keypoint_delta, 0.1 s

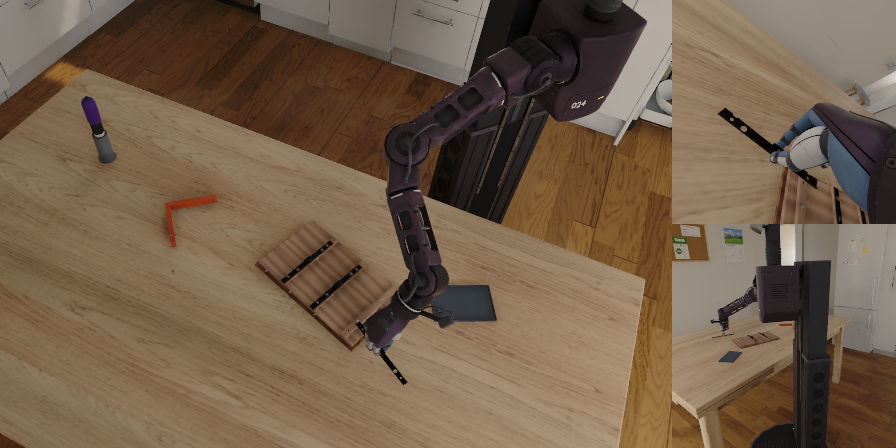R 159 1136 562, -1 100 2, -82 0 -57, 0, tips 13 31 105, 13 48 106, 5 37 59, -8 34 52, -18 34 47. Base. Camera 1208, 4 79 62, 100 -6 0

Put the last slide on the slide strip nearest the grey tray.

R503499508486499515492500509t501506498i501495499m500500500r500500500l500500501 B500500500
